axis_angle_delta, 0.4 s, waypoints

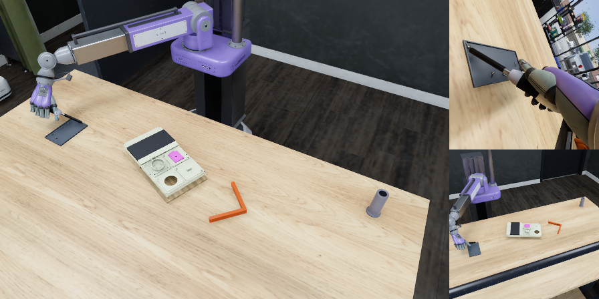R 761 -304 42, 12 -21 -97, 83 55 -1, 0, tips 65 96 79, 22 47 88, 5 38 83, -11 36 79, -28 40 74. Base. Camera 1409 915 1021, -62 -34 -71, -49 87 1

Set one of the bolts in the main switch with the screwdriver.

position: -0.2 -0.4 -1.0; rotation: 0.61 0.63 -0.48 4.2; thumb: -0.1 0.0 0.1; index: 0.0 -0.1 -0.3; middle: 0.0 -0.1 -0.5; ring: 0.0 0.0 -0.3; little: 0.0 0.0 -0.1
